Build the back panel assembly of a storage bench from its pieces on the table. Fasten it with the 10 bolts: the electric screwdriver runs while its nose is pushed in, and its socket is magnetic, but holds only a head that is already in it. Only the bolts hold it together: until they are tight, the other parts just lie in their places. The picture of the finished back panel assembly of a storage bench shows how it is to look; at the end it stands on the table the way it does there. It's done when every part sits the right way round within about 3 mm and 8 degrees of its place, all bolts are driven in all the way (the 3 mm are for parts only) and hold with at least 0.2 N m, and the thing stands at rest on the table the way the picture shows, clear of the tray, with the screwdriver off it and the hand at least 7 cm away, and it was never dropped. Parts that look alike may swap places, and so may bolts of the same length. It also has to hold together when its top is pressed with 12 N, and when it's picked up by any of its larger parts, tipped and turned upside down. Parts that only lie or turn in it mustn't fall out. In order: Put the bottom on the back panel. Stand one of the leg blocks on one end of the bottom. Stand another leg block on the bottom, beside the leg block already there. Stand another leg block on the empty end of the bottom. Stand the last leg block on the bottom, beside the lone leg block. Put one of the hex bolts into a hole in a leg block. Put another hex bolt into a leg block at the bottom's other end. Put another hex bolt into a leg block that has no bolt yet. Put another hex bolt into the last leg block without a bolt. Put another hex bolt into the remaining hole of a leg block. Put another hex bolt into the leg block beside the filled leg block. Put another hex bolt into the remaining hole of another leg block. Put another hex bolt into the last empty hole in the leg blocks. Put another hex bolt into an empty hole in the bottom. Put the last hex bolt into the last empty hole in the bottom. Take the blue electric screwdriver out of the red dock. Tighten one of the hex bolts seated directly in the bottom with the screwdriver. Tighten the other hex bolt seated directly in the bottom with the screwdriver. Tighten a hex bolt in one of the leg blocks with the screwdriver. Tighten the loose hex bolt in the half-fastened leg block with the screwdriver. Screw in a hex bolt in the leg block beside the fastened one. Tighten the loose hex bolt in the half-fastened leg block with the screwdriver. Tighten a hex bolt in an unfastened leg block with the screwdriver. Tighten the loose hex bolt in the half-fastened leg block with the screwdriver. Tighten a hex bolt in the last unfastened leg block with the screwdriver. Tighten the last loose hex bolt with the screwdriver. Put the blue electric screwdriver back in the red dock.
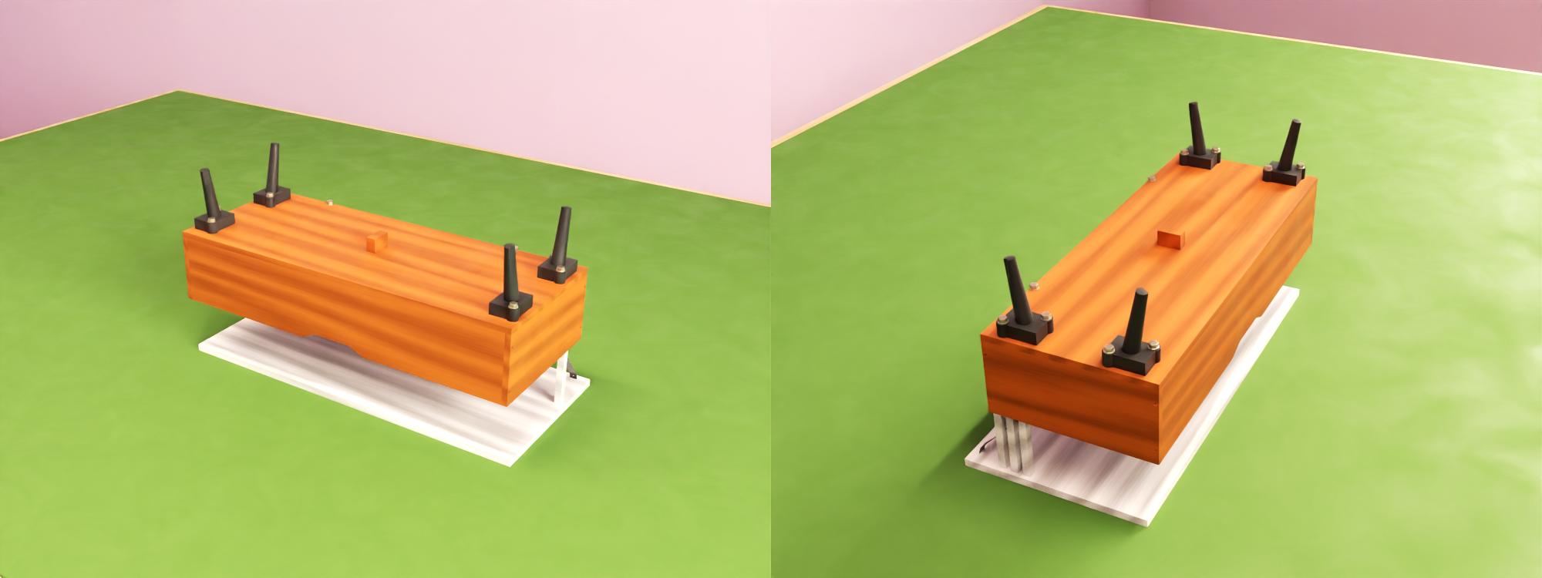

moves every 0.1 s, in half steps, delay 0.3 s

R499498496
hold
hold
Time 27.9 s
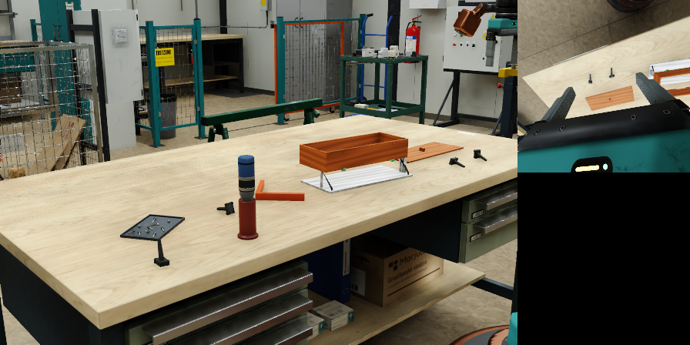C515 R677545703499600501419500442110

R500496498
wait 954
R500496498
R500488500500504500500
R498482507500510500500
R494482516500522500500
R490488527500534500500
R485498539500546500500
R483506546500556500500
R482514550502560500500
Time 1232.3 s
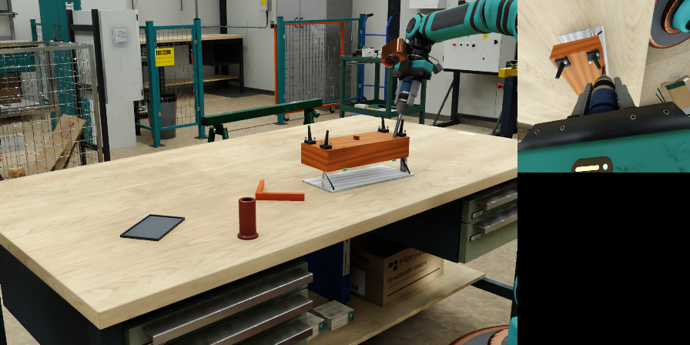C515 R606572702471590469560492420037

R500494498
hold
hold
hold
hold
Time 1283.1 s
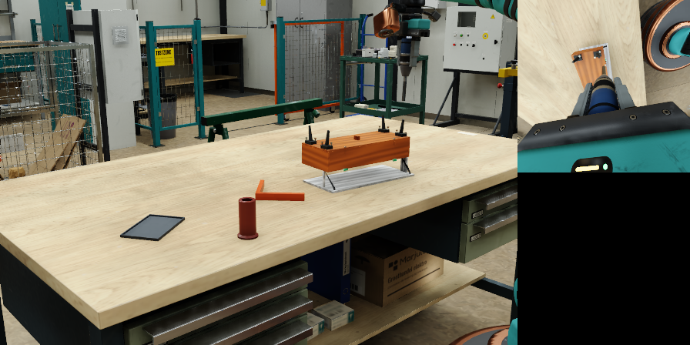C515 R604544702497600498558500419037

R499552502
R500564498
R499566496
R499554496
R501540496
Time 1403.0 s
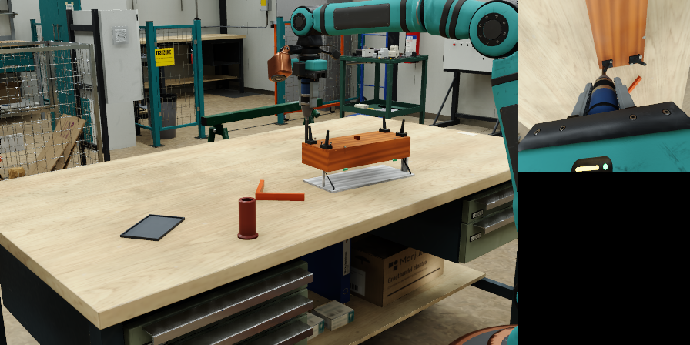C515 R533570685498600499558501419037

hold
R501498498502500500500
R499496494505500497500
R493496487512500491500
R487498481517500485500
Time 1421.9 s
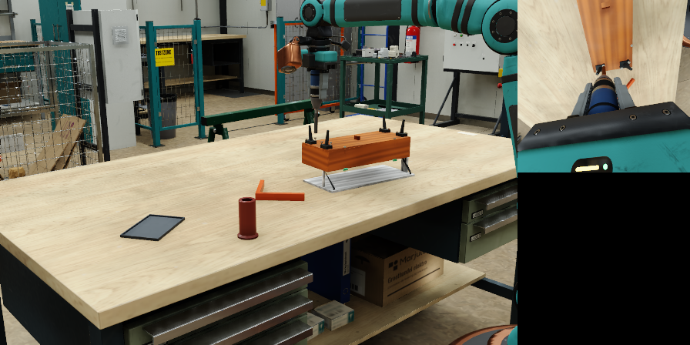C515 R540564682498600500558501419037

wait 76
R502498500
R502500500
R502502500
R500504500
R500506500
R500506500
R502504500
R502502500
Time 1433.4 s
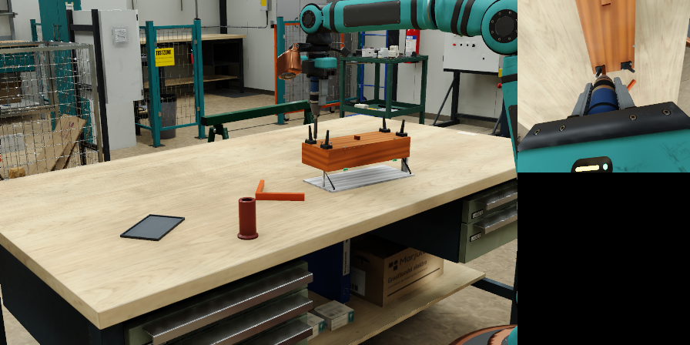C515 R540568682498600500558501419037

R502506500
hold
hold
hold
hold
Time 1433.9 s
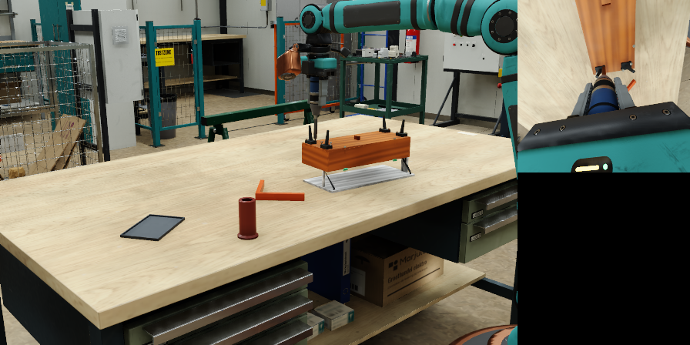C515 R540569682498600500558501419037

hold
hold
R502506500
hold
hold
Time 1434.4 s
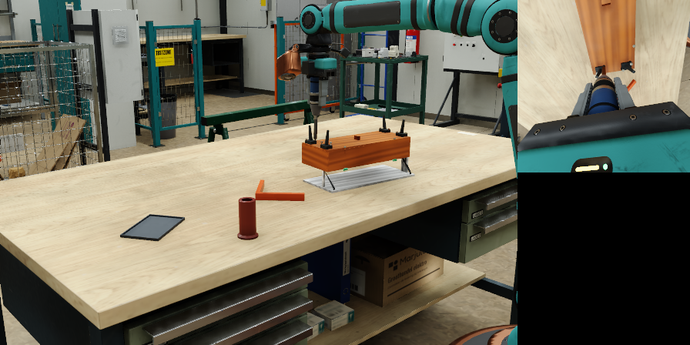C515 R540569682498600500558501419037

hold
hold
R502506500
hold
hold
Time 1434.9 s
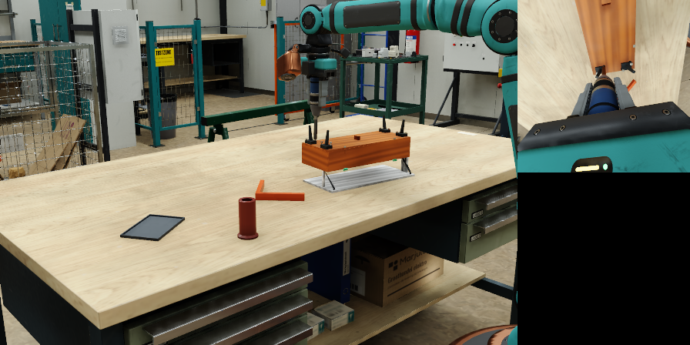C515 R540569682498600500558501419037

hold
hold
R502506500
hold
hold
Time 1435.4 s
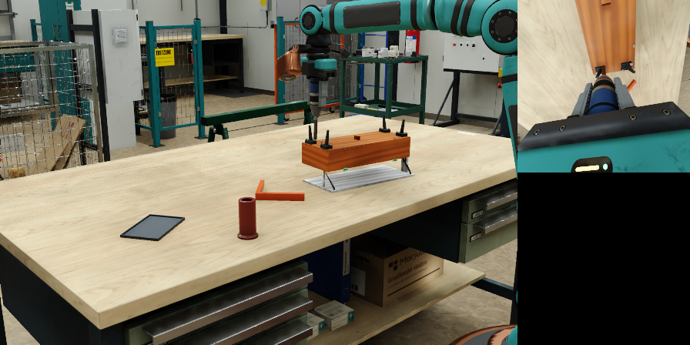C515 R540569682498600500558501419037

hold
hold
hold
hold
R502506500
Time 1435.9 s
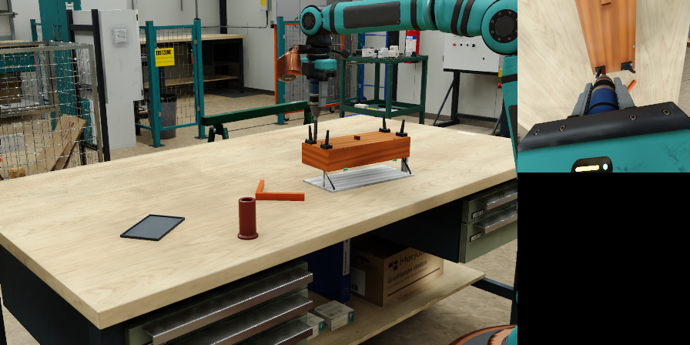C515 R540570682498600500558501419037

hold
hold
hold
R502506500
hold
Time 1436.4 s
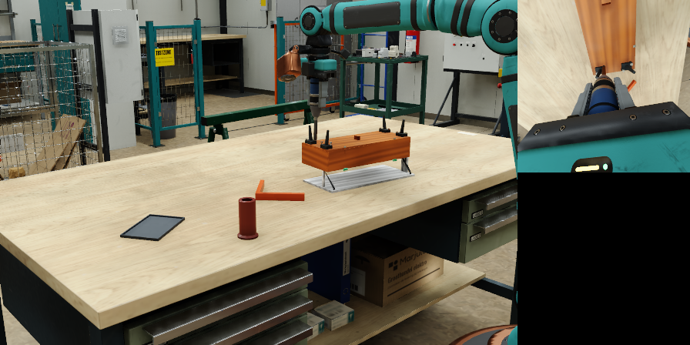C515 R540570682498600500558501419037

hold
hold
hold
hold
R502506500
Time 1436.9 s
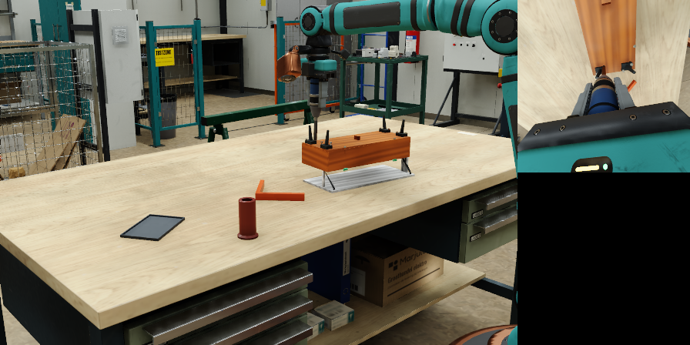C515 R540570682498600500558501419037

hold
hold
hold
hold
hold
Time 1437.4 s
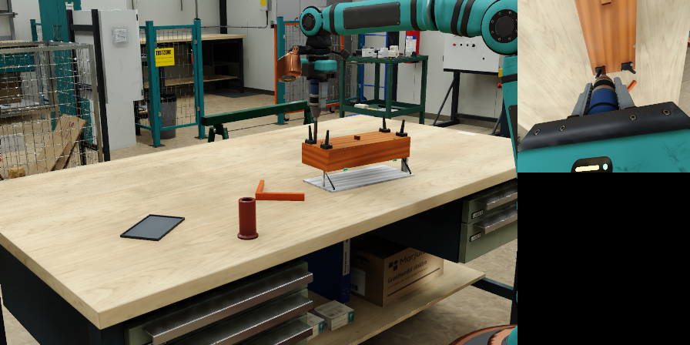C515 R540570682498600500559501419037

hold
hold
hold
hold
hold
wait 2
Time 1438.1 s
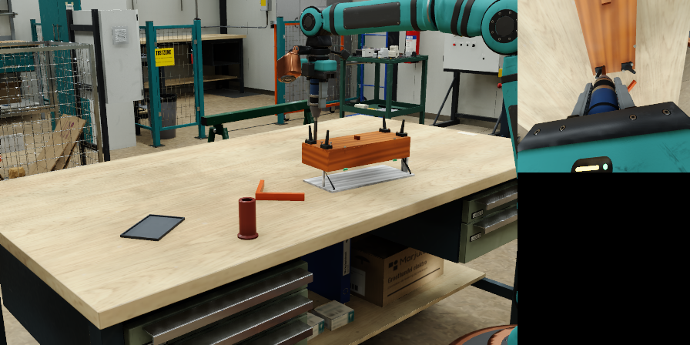C515 R540570682498600500558501419037

R504502499
R504498499
R506496492507500502500
R510498481516500504500
R513498470525500508500
R514500466530500511500
R515502463532500511500
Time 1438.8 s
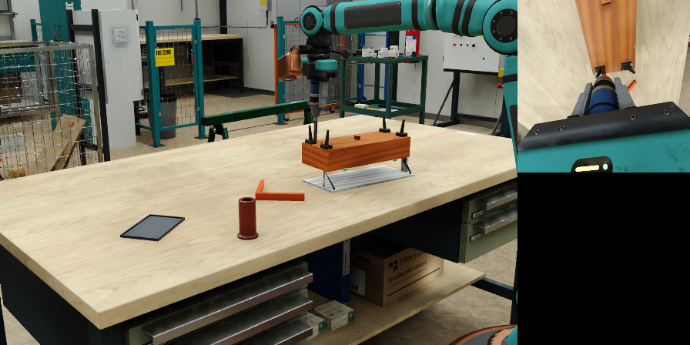C515 R540570681496600504558505419037

R514506466530500511500
R514506467527500510500
R513506470525500508500
R511500477518500506500
R508490483511500501500
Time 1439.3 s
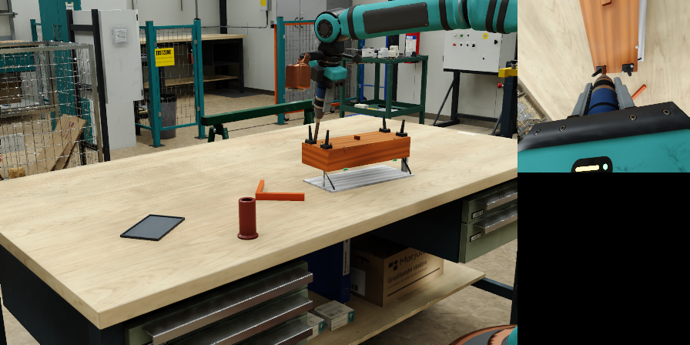C515 R542570674487594531556533424037

R506482492504500501500
R503476495
R503480495
R501486498
hold
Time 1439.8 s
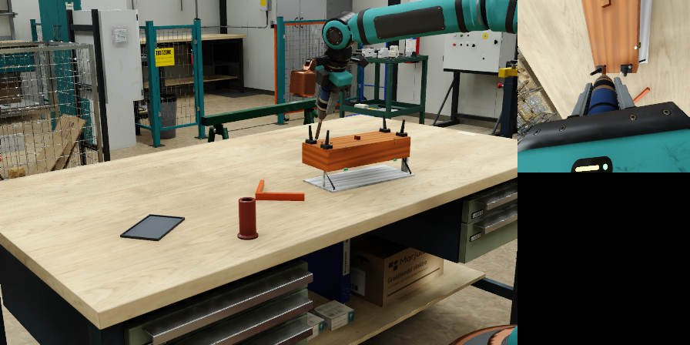C515 R544569671484591539555541427037

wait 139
R501494498498500499500
R502490500493502498500
R502486500486502495500
R500484500477504491500
R499482496468504488500
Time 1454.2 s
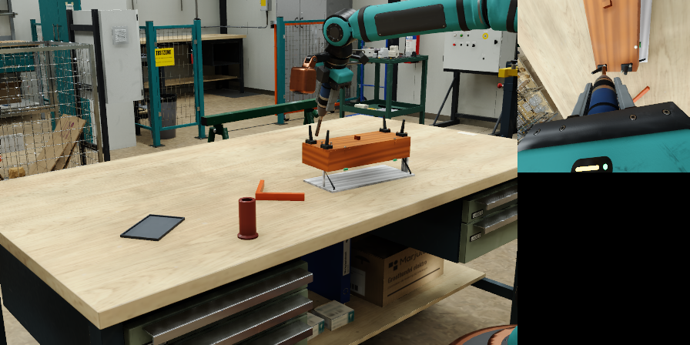C515 R544568671485591538555540427037

R497480495459502486500
R496480493459500486500
R496480491462498489500
R500484492471498491500
R502490493480498495500
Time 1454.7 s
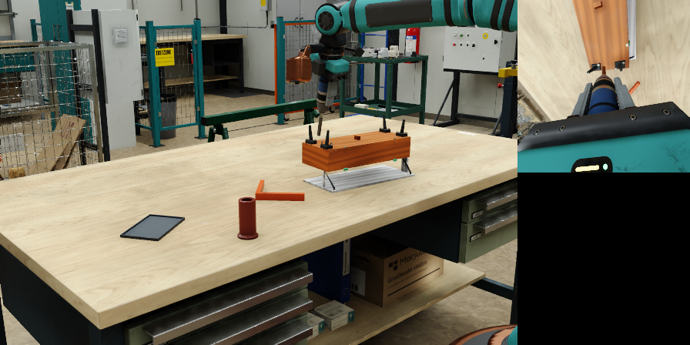C515 R543565670493598518556519419037

R503498495489498497500
R503504495
hold
hold
hold
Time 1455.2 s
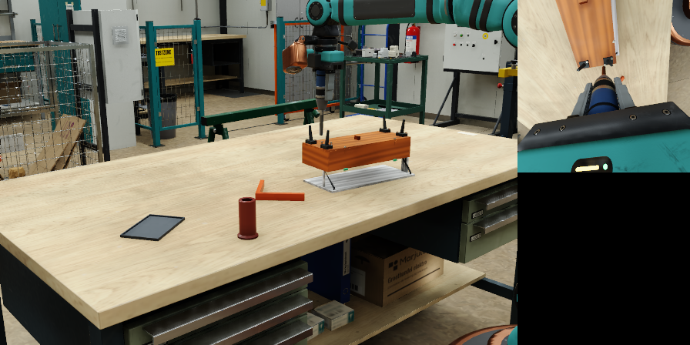C515 R543563669498600500558501419037

R502496500
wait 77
R504500499
R504502499
R504506499
R504508499
R504508499
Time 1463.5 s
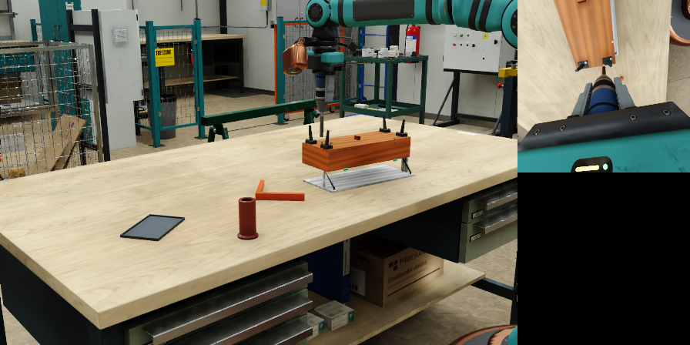C515 R543564669498600499558501419037

R504506499
R502504500
R502504500
R502504500
R502504500
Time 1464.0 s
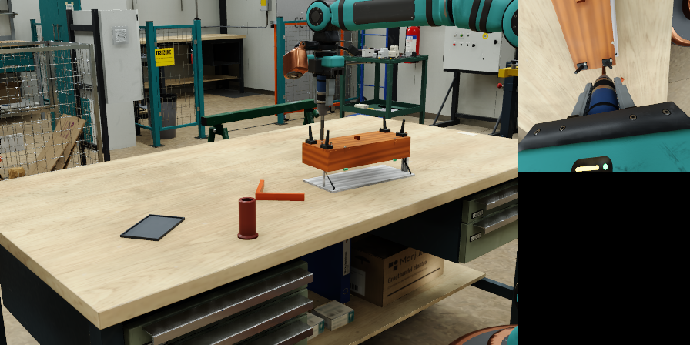C515 R543567669498600499558501419037

R502506500
R502506500
hold
R500504498
R502502500
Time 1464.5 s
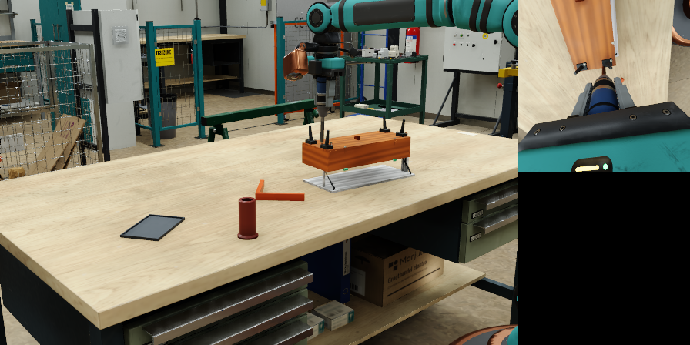C515 R543568669498600499558501419037

hold
hold
R502502501
hold
hold
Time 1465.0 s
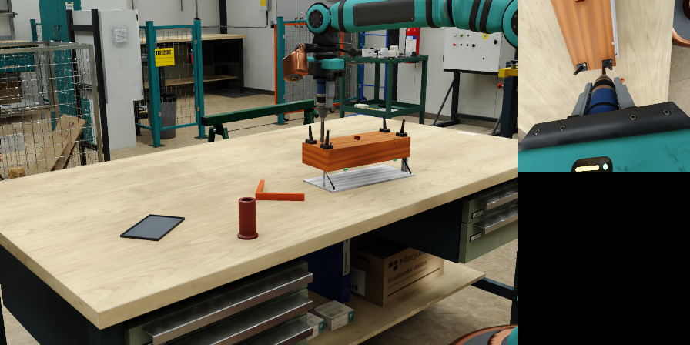C515 R543568669498600499558501419037

hold
hold
hold
hold
hold
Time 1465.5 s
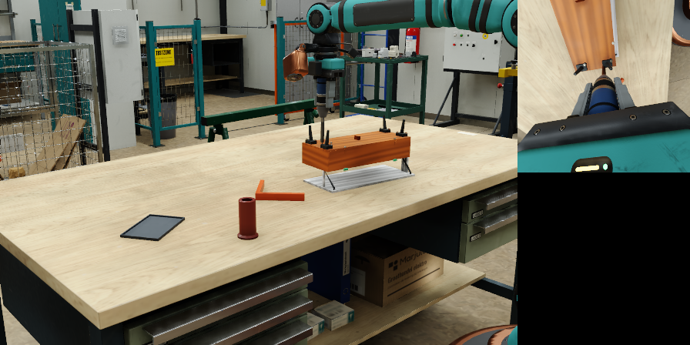C515 R543568669498600499558500419037

hold
hold
hold
hold
hold
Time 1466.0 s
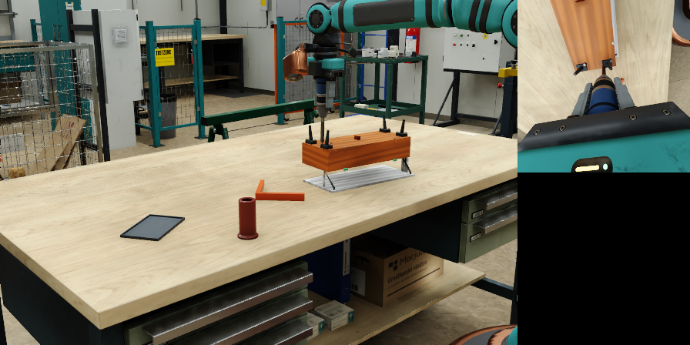C515 R543568669498600499558500419037

R502502500
R502504500
hold
R502506500
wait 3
R502504500
hold
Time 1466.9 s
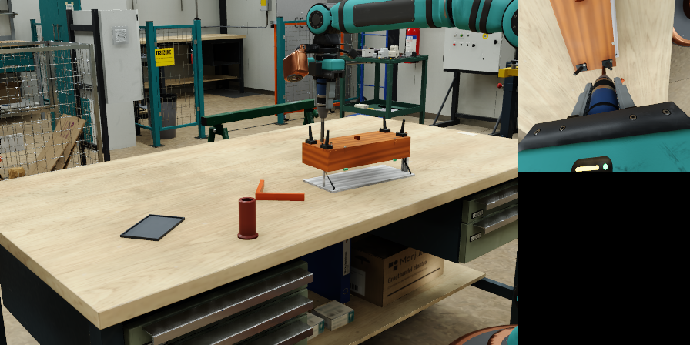C515 R543569669498600499558500419037

hold
R502504500
hold
hold
R502504500
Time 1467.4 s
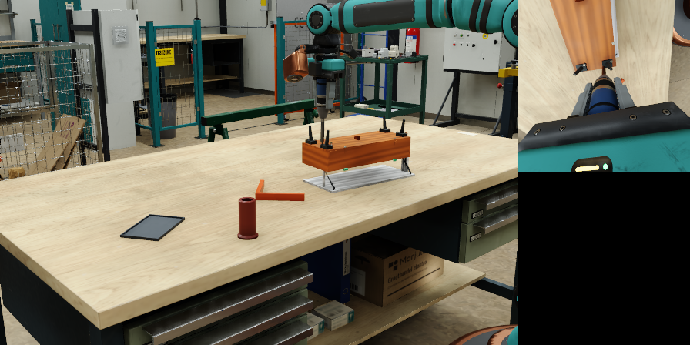C515 R543569669498600499558501419037

hold
hold
R502504500
hold
hold
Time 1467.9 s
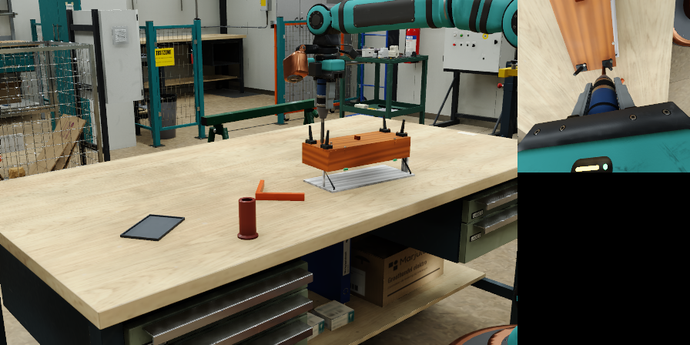C515 R543569669498600499558501419037

R502504500
hold
R502506500
hold
hold
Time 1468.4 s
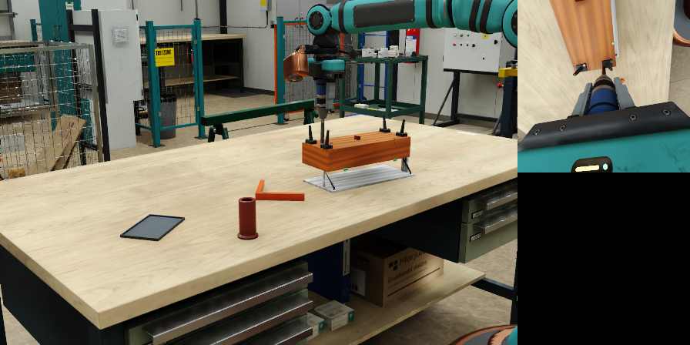C515 R543569669498600499558501419037

hold
hold
hold
R502504500
R502506500
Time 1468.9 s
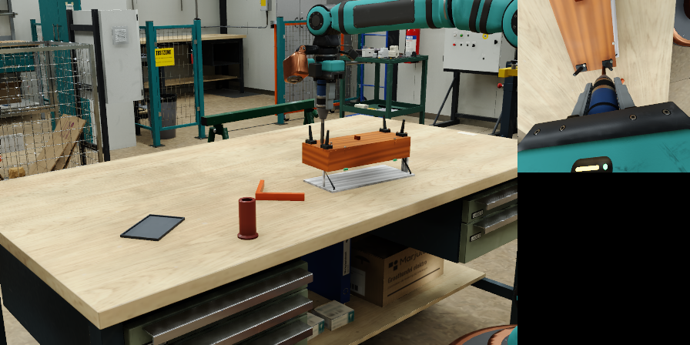C515 R543569669498600499558501419037

hold
hold
hold
hold
hold
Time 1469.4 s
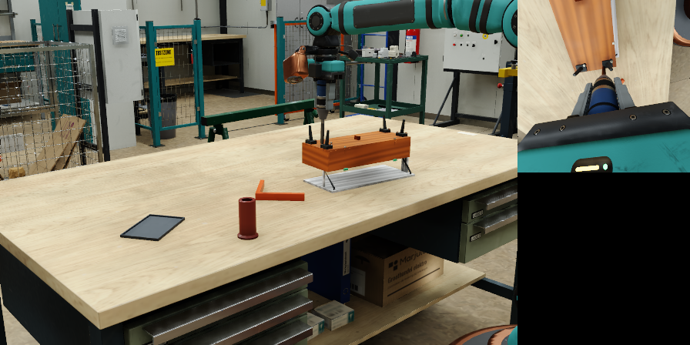C515 R543570669498600499558501419037

R502506500
hold
hold
hold
hold
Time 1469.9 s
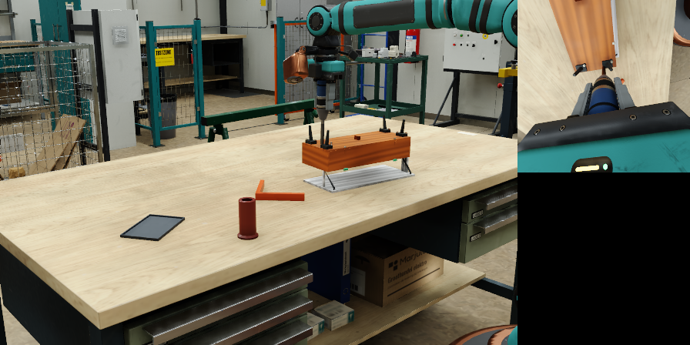C515 R543570669498600499558501419037

hold
hold
hold
R502504500
hold
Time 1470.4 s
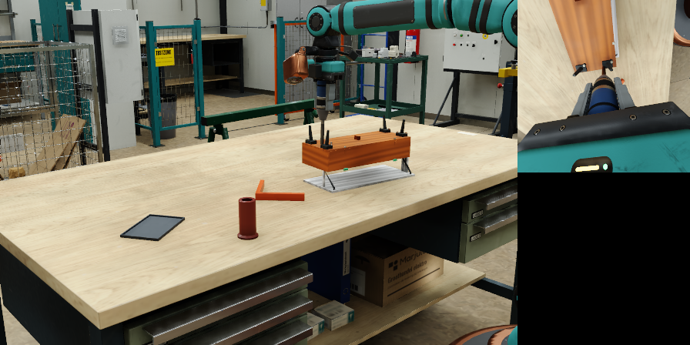C515 R543570669498600499558500419037

hold
hold
hold
hold
hold
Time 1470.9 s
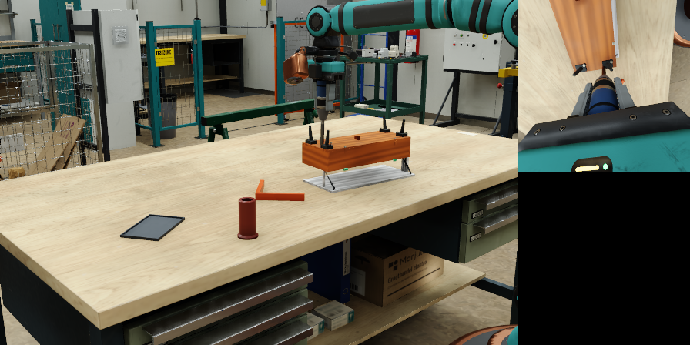C515 R543570669498600499558501419037

hold
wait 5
R504498501
R508496506495500505500
R514498515488500511500
R520500524482500517500
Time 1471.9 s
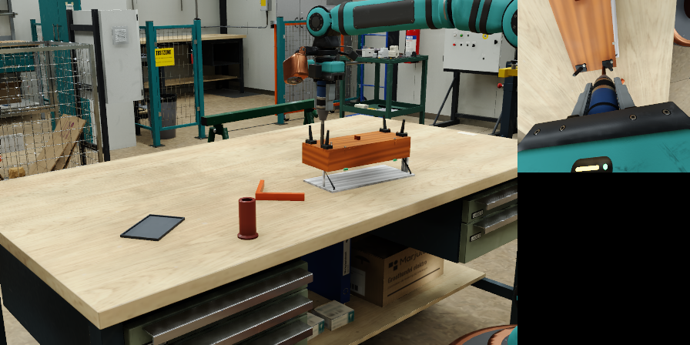C515 R543570669498600499558500419037

R523502527480502518500
R525502527478502520500
R525504527478502520500
R525504525478500520500
R522504521480500518500
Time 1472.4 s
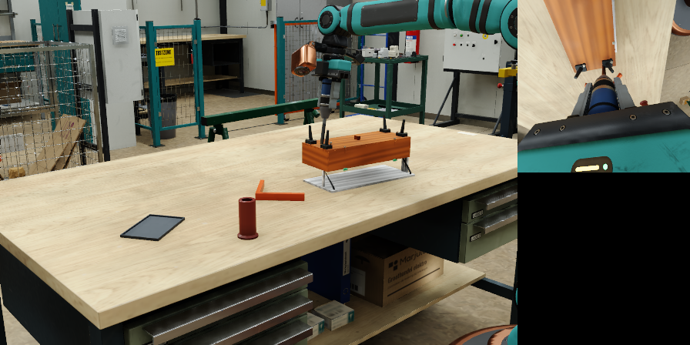C515 R546570674484597483558495419037

R518500516483500515500
R513492509488500509500
R507482504493500506500
R502476501
R502480500
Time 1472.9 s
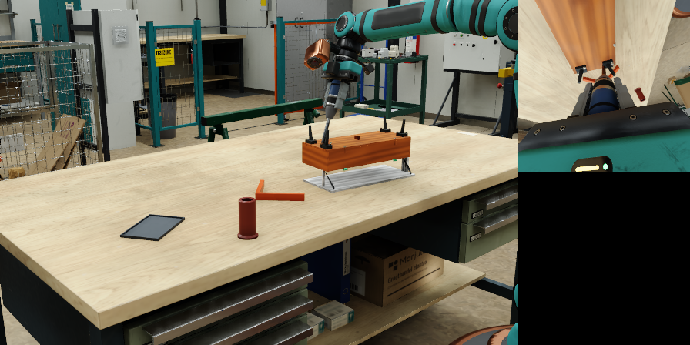C515 R551570678471590468559491420037

R501486498
hold
hold
hold
hold
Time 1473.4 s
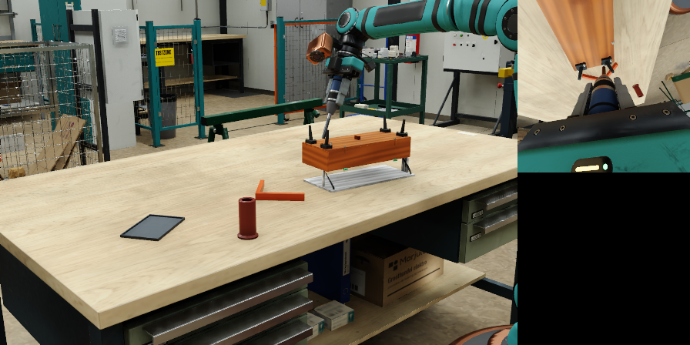C515 R551568678471590468559491420037

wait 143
R502488500
R501476498
R500454498503500497500
R499434496509500494500
R498414492515500488500
R495400489520500482500
R496404483520500482500
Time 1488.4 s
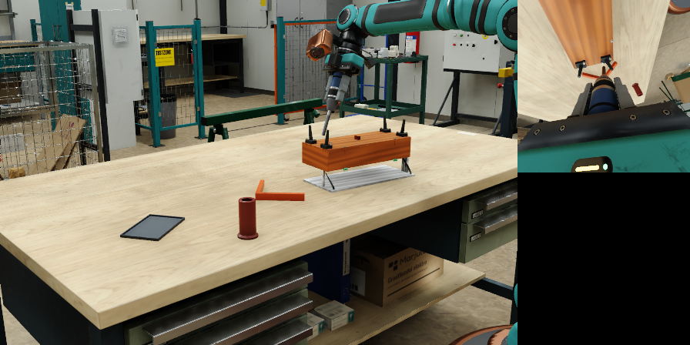C515 R551563679472591469559491420037

R495420479518500483500
R500456469517500485500
R505488462515500488500
R508530459517500487500
R510558458519500485500
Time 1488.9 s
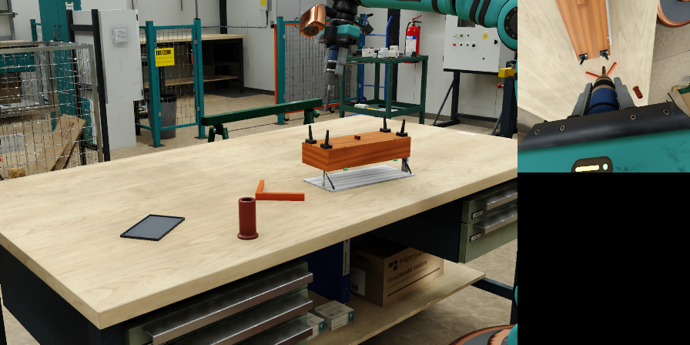C515 R550544675484597483558495419037

R506576467518500483500
R504574476517500485500
R501560487
R499542494
R498524499
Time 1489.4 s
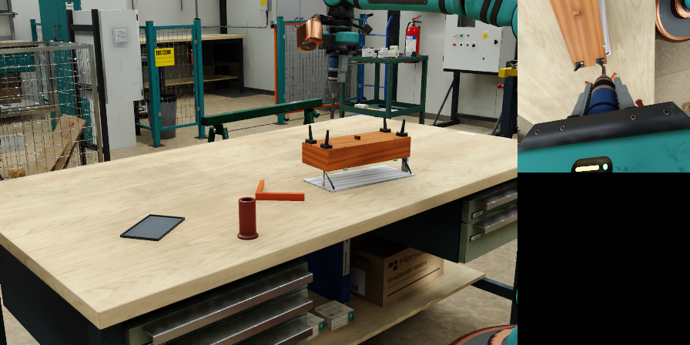C515 R551557667497600498558500418037

R498514500
hold
hold
hold
hold
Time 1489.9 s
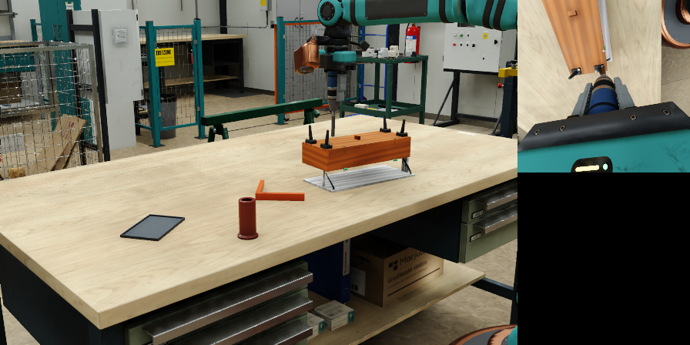C515 R550564666498600499558501418037

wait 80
R502498500
R500500500
R498504500
R498504500
R498506499
R500506498
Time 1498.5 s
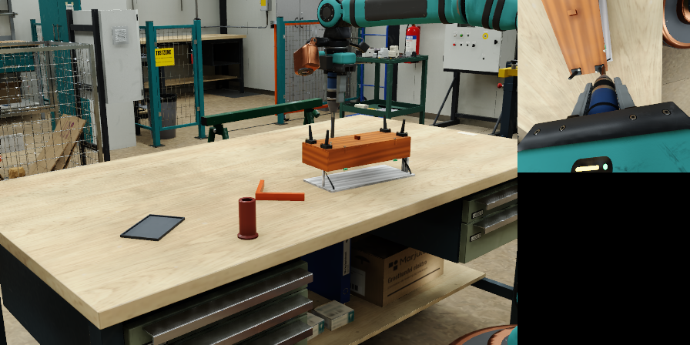C515 R550564667498600499558501418037

R500506498
R502504500
R502502500
R502502500
R502502500
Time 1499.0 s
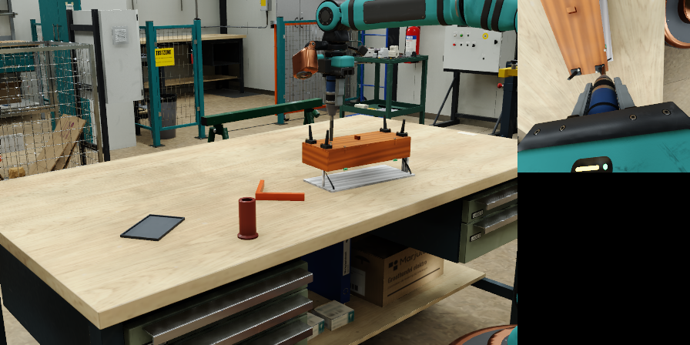C515 R549567667498600499558501418037

R502504500
R502504500
R501502498
hold
hold
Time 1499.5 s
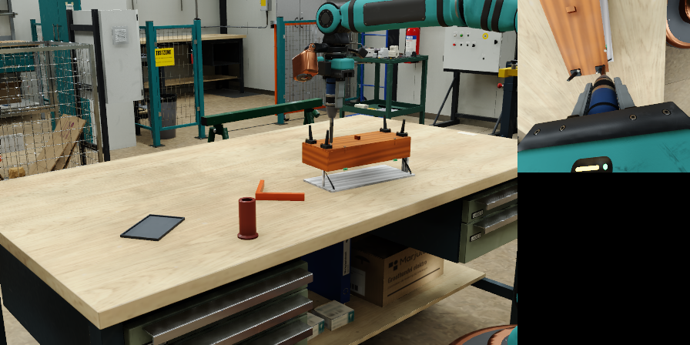C515 R549568667498600500558501418037

hold
R502502500
hold
R502502501
hold
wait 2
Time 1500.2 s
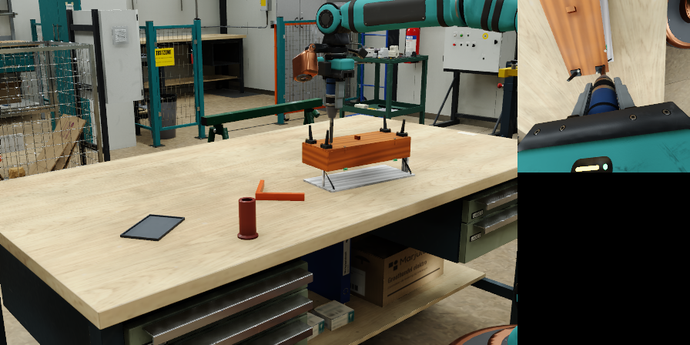C515 R549568667498600499558501418037

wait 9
R502502500
R502504500
R502506500
R502506500
hold
hold
R502504500
